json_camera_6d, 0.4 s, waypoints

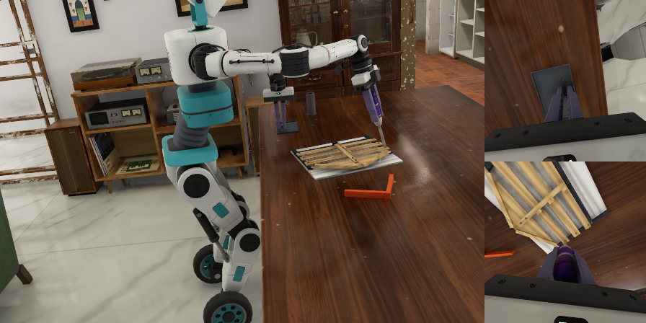R 473 -160 1639, 35 89 28, 55 -44 72, 35. L 175 -159 2069, 12 92 37, -99 7 15, 11. Base. Camera 663, -13 -92 -37
{"right": {"position": [0.473, -0.160, 1.639], "rotation": [-0.761, 0.100, 0.640, 0.545, -0.436, 0.716], "gripper": 0.035}, "left": {"position": [0.175, -0.159, 2.069], "rotation": [-0.107, 0.387, -0.916, -0.987, 0.073, 0.146], "gripper": 0.011}, "base": [0.000, 0.000, 0.000]}

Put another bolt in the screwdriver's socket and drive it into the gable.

{"right": {"position": [0.459, -0.165, 1.640], "rotation": [-0.715, 0.204, 0.668, 0.529, -0.467, 0.708], "gripper": 0.000}, "left": {"position": [0.176, -0.156, 2.070], "rotation": [-0.106, 0.389, -0.915, -0.987, 0.073, 0.146], "gripper": 0.006}, "base": [0.000, 0.000, 0.000]}
